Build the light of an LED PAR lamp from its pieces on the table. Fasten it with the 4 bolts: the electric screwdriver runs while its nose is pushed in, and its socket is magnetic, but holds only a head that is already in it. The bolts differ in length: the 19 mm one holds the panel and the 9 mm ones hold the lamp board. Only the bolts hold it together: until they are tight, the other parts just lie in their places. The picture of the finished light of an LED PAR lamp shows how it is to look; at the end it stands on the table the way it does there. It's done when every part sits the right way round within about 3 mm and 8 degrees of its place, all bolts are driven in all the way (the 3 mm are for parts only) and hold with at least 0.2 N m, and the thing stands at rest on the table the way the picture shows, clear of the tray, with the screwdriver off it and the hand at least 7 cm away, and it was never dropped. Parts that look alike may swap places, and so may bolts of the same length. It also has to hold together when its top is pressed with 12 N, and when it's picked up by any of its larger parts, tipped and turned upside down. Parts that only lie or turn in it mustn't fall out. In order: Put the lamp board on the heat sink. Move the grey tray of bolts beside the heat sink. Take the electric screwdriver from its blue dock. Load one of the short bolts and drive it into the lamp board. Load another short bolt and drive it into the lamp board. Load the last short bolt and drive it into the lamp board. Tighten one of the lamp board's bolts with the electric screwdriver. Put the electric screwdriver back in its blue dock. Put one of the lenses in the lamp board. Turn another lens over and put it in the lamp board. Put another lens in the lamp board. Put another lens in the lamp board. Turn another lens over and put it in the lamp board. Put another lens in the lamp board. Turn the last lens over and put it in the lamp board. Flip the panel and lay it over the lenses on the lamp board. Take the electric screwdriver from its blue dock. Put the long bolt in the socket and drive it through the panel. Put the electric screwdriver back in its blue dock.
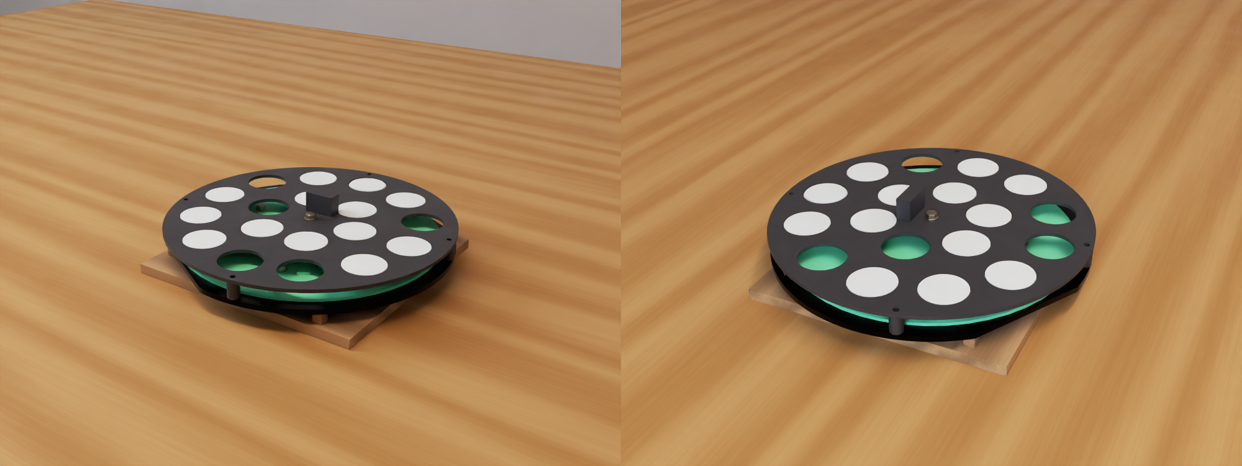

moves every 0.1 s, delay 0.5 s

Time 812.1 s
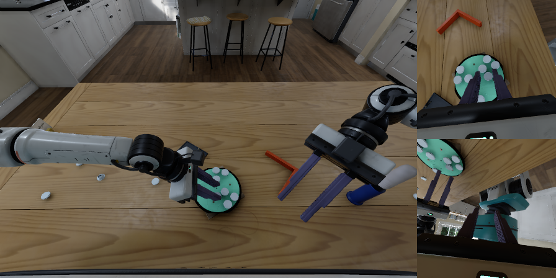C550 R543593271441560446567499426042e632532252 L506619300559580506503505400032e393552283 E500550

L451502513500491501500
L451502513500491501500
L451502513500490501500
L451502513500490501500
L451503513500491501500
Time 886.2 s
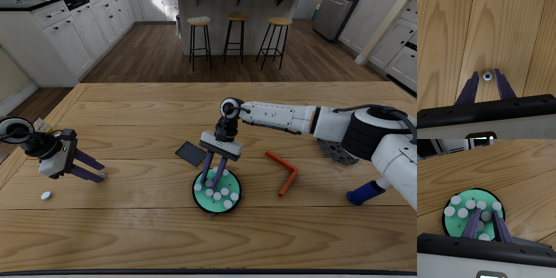C550 R497633302469581450413497550032e577557296 L404632320526596512531503405042e365542243 E500550

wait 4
L500501500500500500497
L500503500
L500504500
L500505500
L501505500500500500497
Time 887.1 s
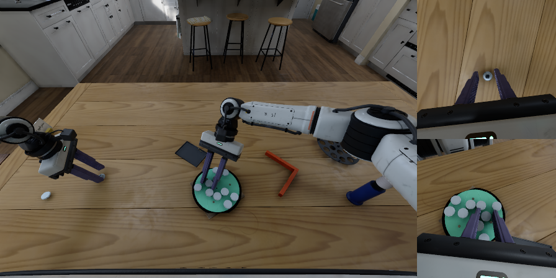C550 R497633302469581450413497550032e577557296 L404632320526596512531503405042e365542243 E500550

L501504500
L500504500500500500497
L500503500
L500503500
L500503500
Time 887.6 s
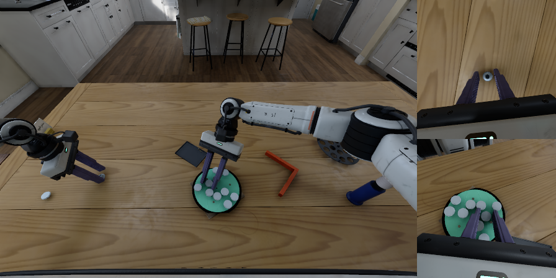C550 R497633302469581450413497550032e577557296 L404634320526596512531503405036e365542244 E500550

L500503499
L500500500
hold
hold
hold
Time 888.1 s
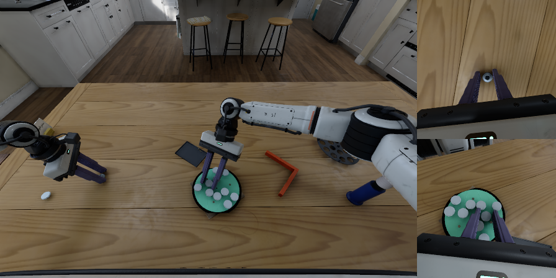C550 R497633302469581450413497550032e577557296 L404635320526596512531503405033e365543245 E500550

hold
hold
hold
hold
R500499500
R500495500 L500501499
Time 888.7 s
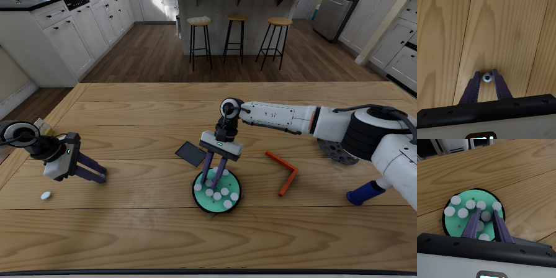C550 R497633302469581450413497550032e577557296 L404635320526596512531503405033e365543245 E500550

R500488501 L500501499500500500497
R501482501
R501480500
R500481500 L500501499500500500497
R500485500
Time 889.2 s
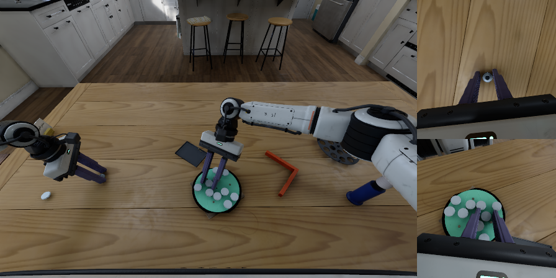C550 R497633302469581450413497550032e577557296 L404635320526596512531503405033e365543245 E500550

R500491500 L500501500499500500497
hold
L500501500500500500500
hold
hold
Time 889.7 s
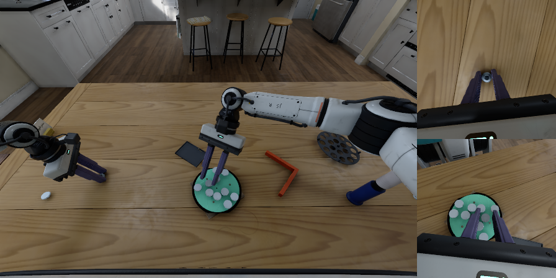C550 R497623303469581450413497550032e579552297 L404635320526596512531504405027e365543244 E500550

hold
hold
hold
hold
hold
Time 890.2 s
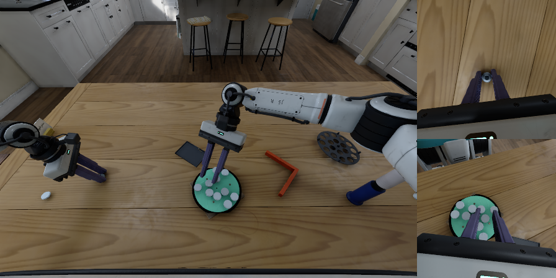C550 R497622302469581450413497550032e579552297 L404635320526596512531503405026e365543244 E500550

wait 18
R499499500500500501504 L500500500
R494495499496502505500 L501491500
R489489497491505511503 L503481499500499499500
R483482496486508518500 L507479499498490495500
R478476496481511523504 L510484497495480491500
R476472497479512526500 L513488496492473487500
R476470498478512528503 L516489496490468484500
R476469499477511528500 L517490495488466483500
R476468499477511528500 L518490495486467483500
R477468499477511528500 L518490494485469483500
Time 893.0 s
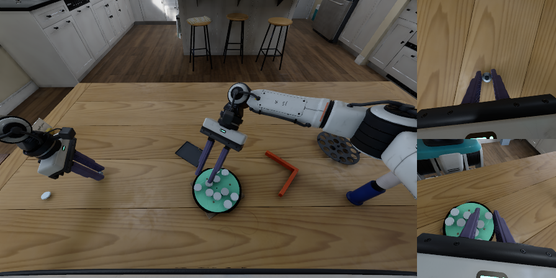C550 R491615301449564442420488558035e582560294 L406628319530595513541499409026e364541241 E500550

R479469500478511527500 L519490493484470483500
R480475499481509522500e485529482 L518489493482470482500
R482483498486506517505 L518490494480471482500
R482492496492504510500 L517490495479473482500
R483499494 L517490494478474481500
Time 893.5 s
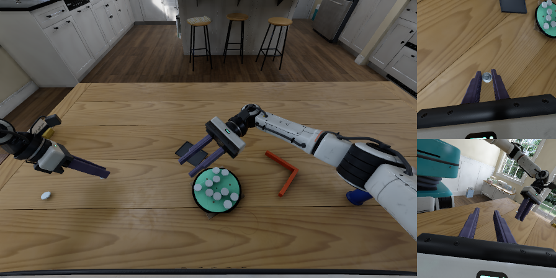C550 R478596302418502442443482580038e580580285 L412624317548586516580464452026e363541235 E500550

R489501495 L517489494476475481500
R496501497500500500497 L517488494475476481500
L517488493474478482500
L517489493473480481500
L517489493472481481500
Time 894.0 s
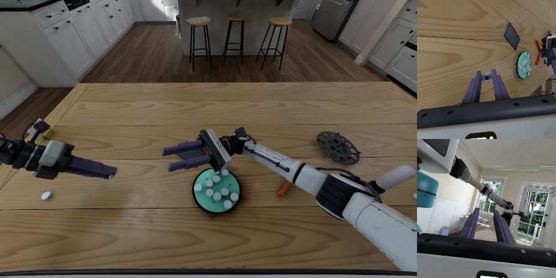C550 R469585302418463457458489590043e573591278 L419621311566573518571432516026e363541231 E500550

L517489494471482481500
L517489494470484481500
L517489494469486480500
L517489494469488480500
L516490494468489481500
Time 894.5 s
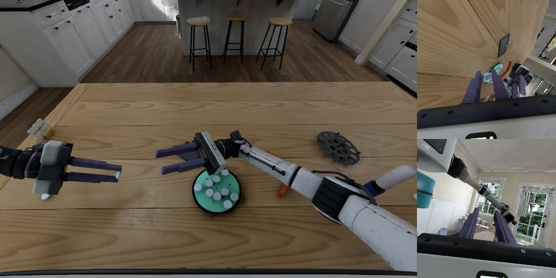C550 R467586301418462458458489590040e572591278 L429617305581556518527437573026e363541230 E500550

L516489493468491481500
L515489493467492480500
L515488494467494480500e502504510
Re500499502 L516488494467496481500
L516488493466498481500e502505512
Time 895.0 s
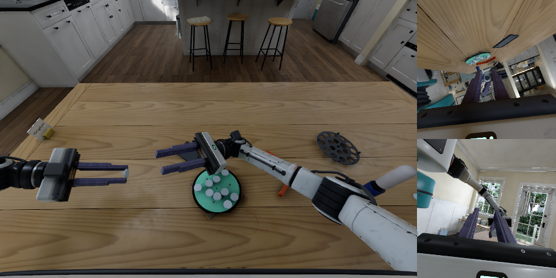C550 R467586301418463458458489590040e572591278 L440611299593533516487488598026e363543232 E500550

L516488492466500480500
L515487494467502481500
L514490493467504481500
L513490496469504483500
L512491499474505486500
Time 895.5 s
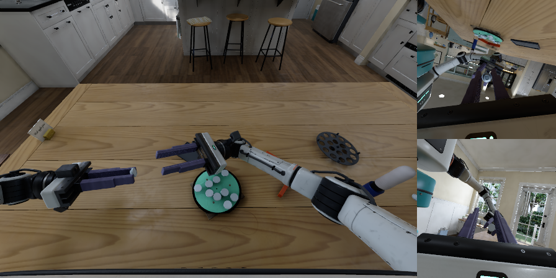C550 R467586301418463457458489590040e572591278 L450602293599508515484555582026e364546236 E500550

L514492501485503491500
L516494503495501496500
L512496503
L505498501500500501500
hold
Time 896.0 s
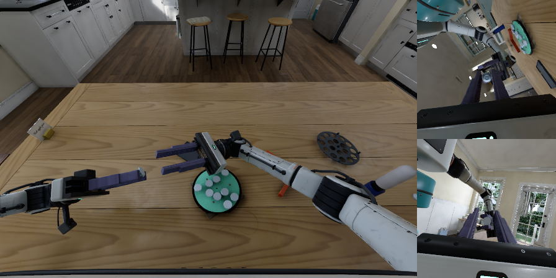C550 R467586301418463458458489590040e572591278 L457593291597482513513593534026e366550243 E500550

L499500500
hold
hold
hold
hold
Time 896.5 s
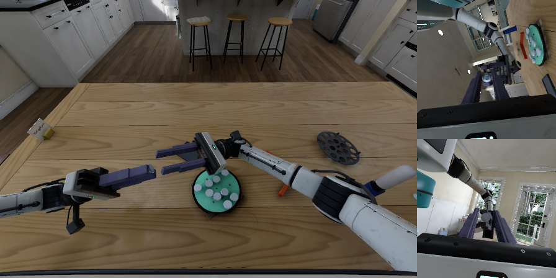C550 R467586301418463458458489590040e572591278 L463591292597478513519595525026e367551245 E500550

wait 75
R500500500500500500503
R495501498
R489502495500501501497
R487502494500501502500
R489502495500500501497
R493502496
hold
R500500500501500500497
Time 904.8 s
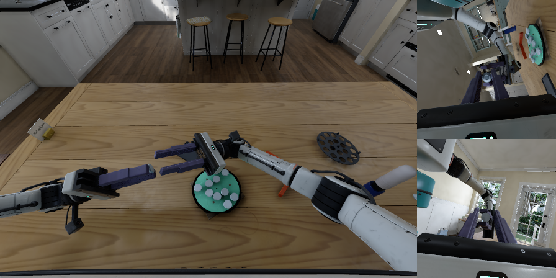C550 R465586300418462458459489590043e571592278 L462591292597478513518595525026e367551245 E500550

hold
hold
R500500500500500500497
hold
R500500500499500500497
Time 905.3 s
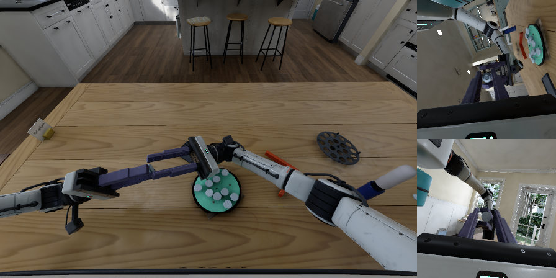C550 R462587298418461458459488590040e568592277 L462591292597478513518595525026e367551245 E500550

hold
R500500500500500500497
hold
R500500500500500500497
hold
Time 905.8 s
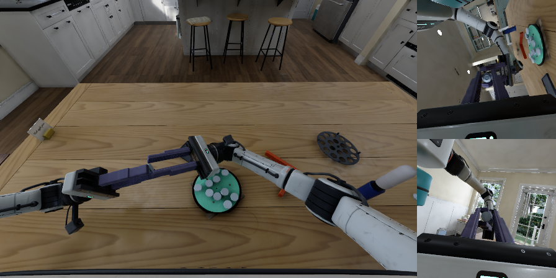C550 R462587298418461458459488590030e568592277 L462591292597478513518595525026e367551245 E500550

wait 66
L500500500500500500516
hold
hold
hold
hold
hold
L499500500
L490503498
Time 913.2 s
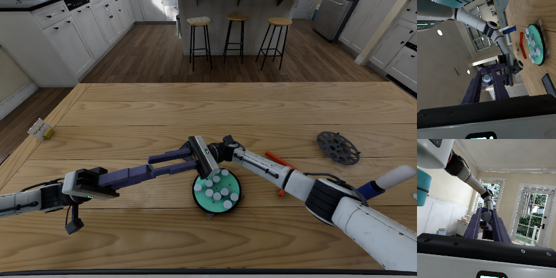C550 R462587298418461458459489590026e568592277 L462591292597478513519595525032e367551245 E500550

R501500500 L479506496
R508500502501500499500 L471508496508496505500
R517500504502499497500 L468510498518491512500
R524509499509496489500 L469511500525488517500
R527523491517493479500 L470511502528488521500
R530531486521490474500 L471511503529489523500
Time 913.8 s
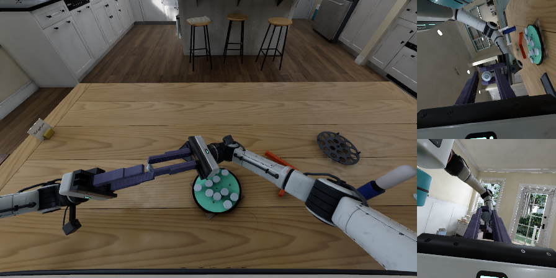C550 R462587298418461458459489590026e568592277 L458592291597478513518595525042e366551244 E500550

R533534483522489472500 L472511504530491524500
R535535484523489472500 L472511503529493526500
R537535486523488472500 L471511503528495527500e500488468
R537535487522487472500e515460514 L470511503528497529500
R537533489522488472500 L469512503527498530500e503491472
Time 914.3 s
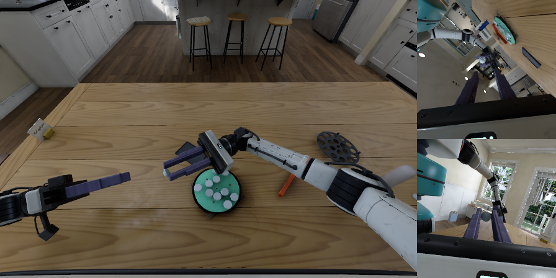C550 R474596295417495445447482583026e583582282 L442600291596501528481573565042e362542228 E500550

R536530491521488473500 L469511503526500530500
R532528491519489475500 L469512503524502531500
R521523494513493483500 L468511503523504532500
R511519497505497493500 L468510503522506533500e505496479
R504512499 L468510502520507533500
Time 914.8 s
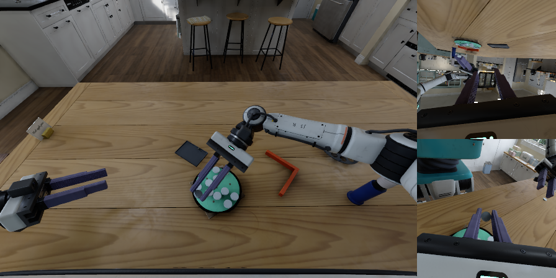C550 R493616285444559442422486561026e594561289 L426608293585530544451511587042e363535212 E500550

R501505500500499500500 L468511501518508533500
L467512500516510534500
L466511501515511535500
L467510501513513535500
L467509501511514536500
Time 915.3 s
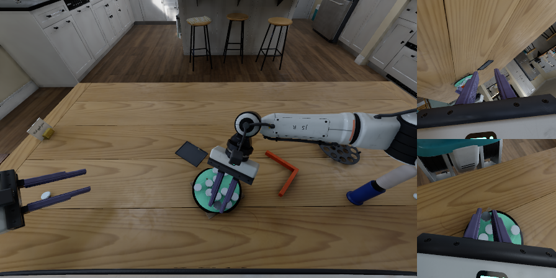C550 R503630283468581450414497550026e593555291 L406615296563553556473447580042e366532201 E500550

L467509501509514536500
L468509499507515535500
L469509499504516533500e500484510
L470509500502515531500
L475508500501513526500e499480520
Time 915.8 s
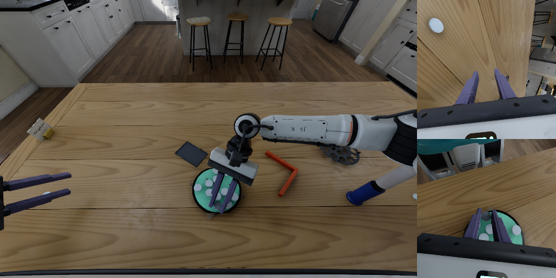C550 R503630282469581450413497550026e593555291 L386619298535570562534429561042e367528197 E500550

L482505500500510519500e500483518
L486503500499507514500e500485517
L489503499499506512500
L489503499499507512500
L487504500499506513500
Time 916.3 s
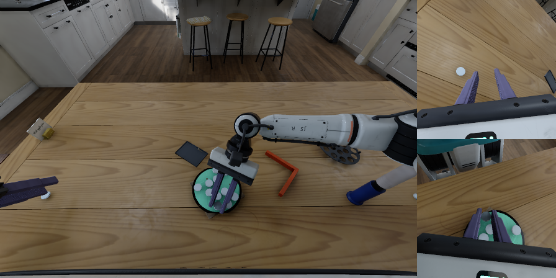C550 R503629282468581450413497550026e593555291 L369620300508578562584461539042e367518203 E500550

L486506500498508515500
L484510499497511519500
L485514499497509516500
L491517501
L496514500
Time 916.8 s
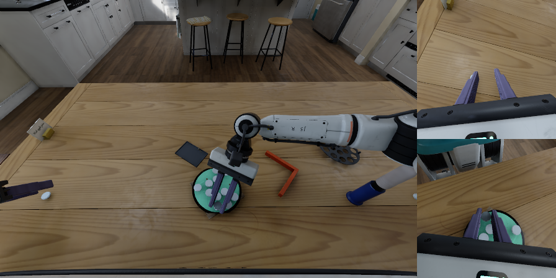C550 R503630282468581450413497550026e593555291 L363621300496579561595484527042e367517206 E500550

L499506500
hold
hold
hold
hold
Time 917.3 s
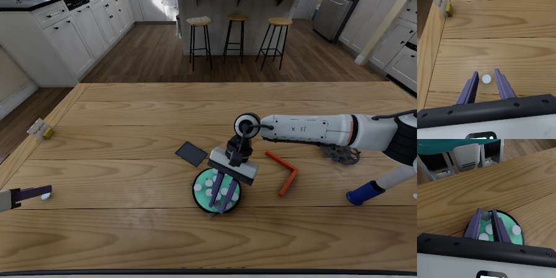C550 R503630282468581450413497550026e593555291 L358628301487580559599504516042e365525206 E500550

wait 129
R500501500
R500503499
R500504499
R499504500
R500503500
R500503500
R500503500
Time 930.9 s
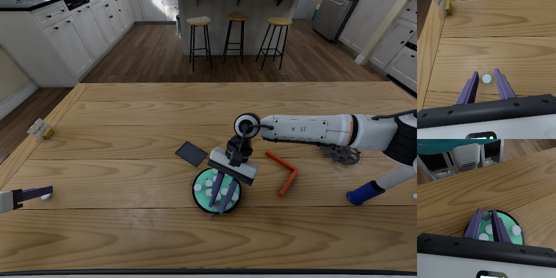C550 R503630282468581450413497550026e593556291 L359628301487580559599504516042e365525206 E500550

R500503500
hold
R500502500
R500503500
R500503500
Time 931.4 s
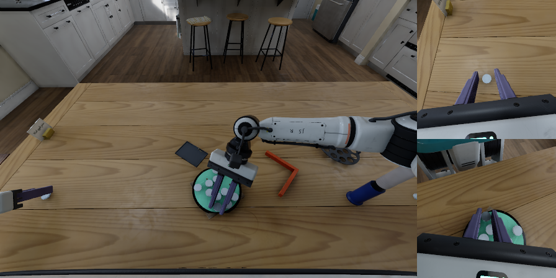C550 R503632282468581450413497550026e592557291 L359628301487580559599504516042e365525206 E500550

R500500500
hold
hold
hold
hold
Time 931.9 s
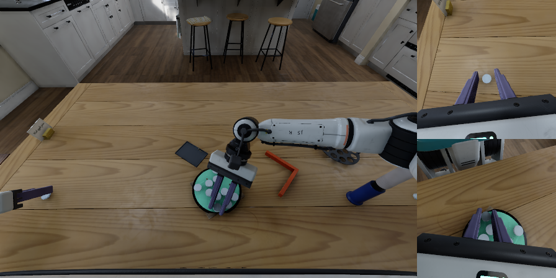C550 R503633282468581450413497550026e592557291 L359628301487580559599504516042e365525207 E500550

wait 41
R501500501
R502501501
hold
hold
hold
hold
hold
hold
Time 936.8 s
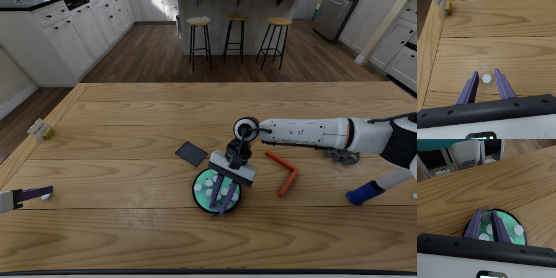C550 R504633282468581450413497550026e592557291 L359628301487580559599504516042e365525206 E500550

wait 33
R500501500500500500505
hold
hold
hold
hold
hold
hold
hold
hold
hold
hold
hold
hold
